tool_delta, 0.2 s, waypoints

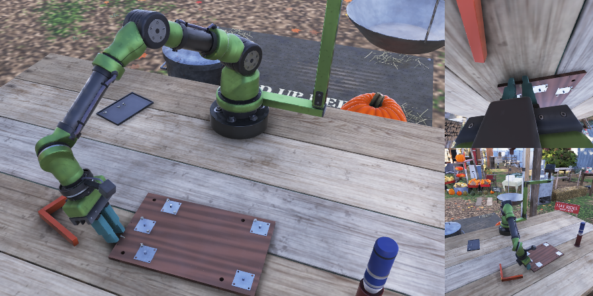R -241 722 594, 38 92 -12, 31 0 95, 17. Camera 1502, -1 64 77, 100 1 0

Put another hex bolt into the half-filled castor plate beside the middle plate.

R500501502501498500500
